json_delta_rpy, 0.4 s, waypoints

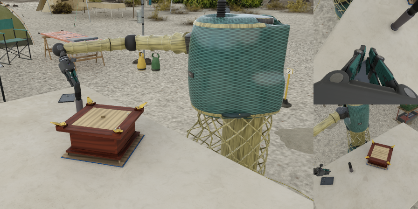R 773 -503 115, -29 45 -84, 84 55 0, 12. Base. Camera 788 1321 661, -27 -89 -37, -96 30 -1

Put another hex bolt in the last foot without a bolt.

{"arm": {"position": {"x": 11.9, "y": -62.8, "z": -66.6}, "rotation": {"roll": 2.7, "pitch": 2.4, "yaw": 11.1}}}
